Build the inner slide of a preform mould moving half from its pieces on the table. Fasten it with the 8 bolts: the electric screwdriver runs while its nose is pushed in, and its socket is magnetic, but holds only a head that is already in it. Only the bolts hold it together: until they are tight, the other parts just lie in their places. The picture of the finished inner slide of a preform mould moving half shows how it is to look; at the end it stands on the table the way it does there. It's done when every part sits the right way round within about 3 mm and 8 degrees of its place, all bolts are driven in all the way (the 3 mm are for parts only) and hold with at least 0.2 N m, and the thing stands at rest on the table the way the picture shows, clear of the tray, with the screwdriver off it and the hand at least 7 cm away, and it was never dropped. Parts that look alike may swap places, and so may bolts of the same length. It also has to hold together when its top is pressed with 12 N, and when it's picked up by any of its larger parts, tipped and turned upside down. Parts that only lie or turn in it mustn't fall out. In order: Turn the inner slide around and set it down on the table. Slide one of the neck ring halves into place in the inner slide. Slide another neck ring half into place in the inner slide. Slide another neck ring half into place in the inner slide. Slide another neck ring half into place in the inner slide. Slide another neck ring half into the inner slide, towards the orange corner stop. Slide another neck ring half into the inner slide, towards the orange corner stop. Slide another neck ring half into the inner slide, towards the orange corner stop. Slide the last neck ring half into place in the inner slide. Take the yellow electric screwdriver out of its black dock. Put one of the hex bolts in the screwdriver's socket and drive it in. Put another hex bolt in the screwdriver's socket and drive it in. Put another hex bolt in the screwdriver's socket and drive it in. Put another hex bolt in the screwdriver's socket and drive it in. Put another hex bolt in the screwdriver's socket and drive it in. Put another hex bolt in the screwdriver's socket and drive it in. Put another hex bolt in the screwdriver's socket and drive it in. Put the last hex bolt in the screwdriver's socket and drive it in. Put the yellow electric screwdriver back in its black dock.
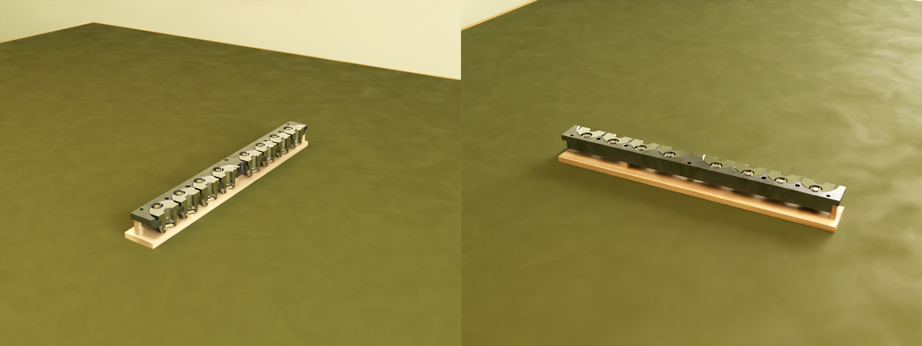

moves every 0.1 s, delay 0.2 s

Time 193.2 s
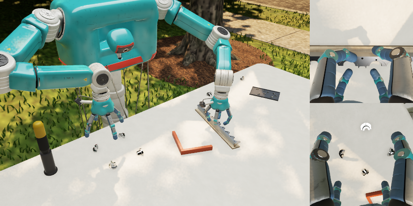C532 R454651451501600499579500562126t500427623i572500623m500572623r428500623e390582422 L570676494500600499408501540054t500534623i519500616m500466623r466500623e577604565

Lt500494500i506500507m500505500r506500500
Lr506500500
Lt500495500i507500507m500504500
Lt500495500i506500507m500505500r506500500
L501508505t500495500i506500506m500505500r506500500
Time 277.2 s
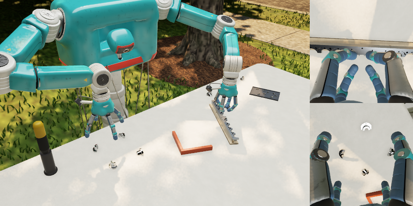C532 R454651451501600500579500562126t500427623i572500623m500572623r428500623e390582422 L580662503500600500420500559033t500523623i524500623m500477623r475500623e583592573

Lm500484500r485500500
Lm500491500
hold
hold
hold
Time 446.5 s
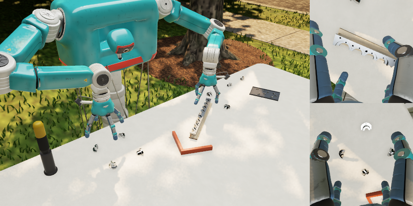C532 R454652450501600500579500562126t500427623i572500623m500572623r428500623e390582422 L564665532500600500562500422091t500555624i592500612m500450624r408500612e579601604

L508499526500540500500t500496500m500505500
L508499526500541500500t500492498m500510496
L508499526500541500500t500492496m500505499
L508500526500540500500t500491494m500509493
L508500527500540501500m500505495
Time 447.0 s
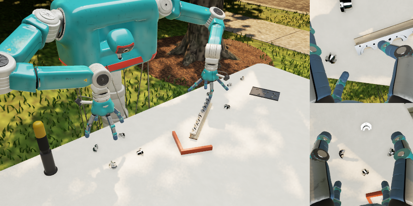C532 R454652450501600500579500562126t500427623i572500623m500572623r428500623e390582422 L568666546500600500491500400072t500544622i596500609m500458622r404500609e579589615

L508500527500541501500t500495495m500510490
L508500526500541500500t500496496m500504495
L508502525500539500500t500491494m500504495
L508506522500535500500t500491496m500504498
L506511518500527500500t500493497
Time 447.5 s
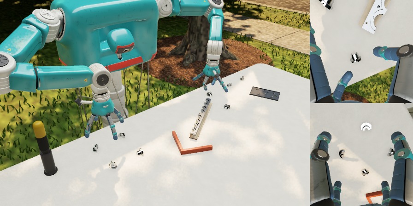C532 R454652451501600500579500562126t500427623i572500623m500572623r428500623e390582422 L573667560500600500425500434052t500534615i596500609m500468613r404500609e577576623

L503515511500517500500m500504499
L501515506500508500500t500503500m500504500
L500512502t500502500
L500507501t500499500
hold
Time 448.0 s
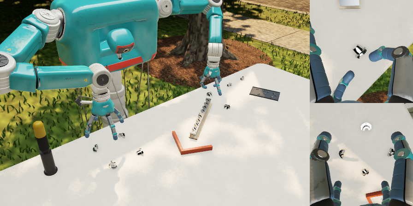C532 R454652451501600500579500562126t500427623i572500623m500572623r428500623e390582422 L575675567500600500407500464041t500528611i596500609m500474611r404500609e576578625

hold
hold
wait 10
L499502500
L499507499
L500510500499501500500
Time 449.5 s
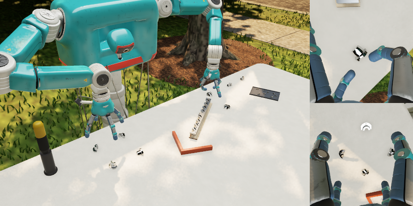C532 R454652451501600500579500562126t500427623i572500623m500572623r428500623e390582422 L575676567500600500407500464038t500526611i596500609m500475611r404500609e576579625

L500510501
L500509501500500500500
L499508500
L499506500t500499500m500501500
L500505500
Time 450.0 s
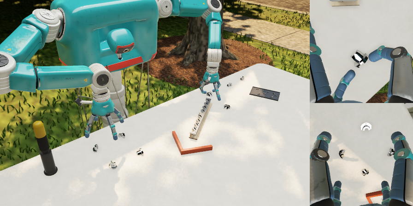C532 R454652451501600500579500562126t500427623i572500623m500572623r428500623e390582422 L575682567500600500407500464038t500526611i596500609m500475611r404500609e576584624

L500503500
hold
hold
Lt500496500m500504500
Lm500505500
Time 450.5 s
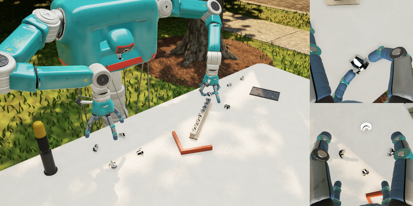C532 R454652451501600500579500562126t500427623i572500623m500572623r428500623e390582422 L575684567500600500407500464036t500525611i596500609m500475611r404500609e576586624

Lt500496500m500505500
Lt500496500m500505500
Lt500501500m500501499
Lt500500499i499500501m500503498r501500501
Li498500502r502500502
Lt500498499i497500502m500504499r503500503
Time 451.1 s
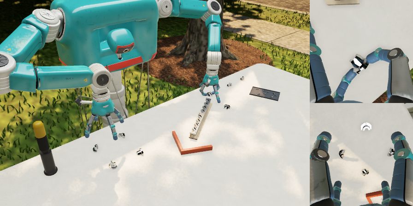C532 R454652451501600500579500562126t500427623i572500623m500572623r428500623e390582422 L575684567500600500407500464029t500521612i596500609m500479612r404500609e576585624

Li497500502m500503499
hold
Li496500503r502500501
L500494500
L500486501t500498499r501500501
